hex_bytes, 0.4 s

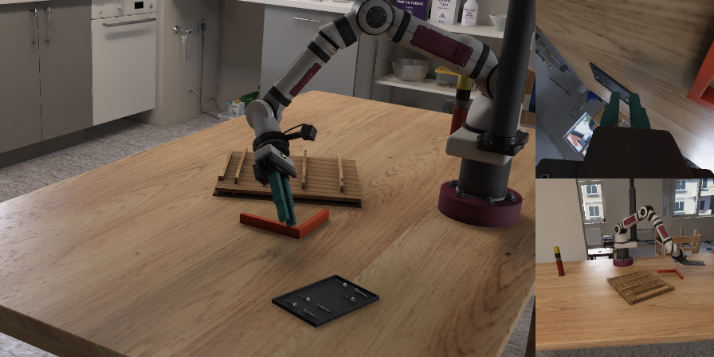R 66 502 1257, 21 57 -80, 61 56 56, 13. Camera 567, 2 32 95, 100 -6 0

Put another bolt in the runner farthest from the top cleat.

5B7779BEC536662A5AD6D
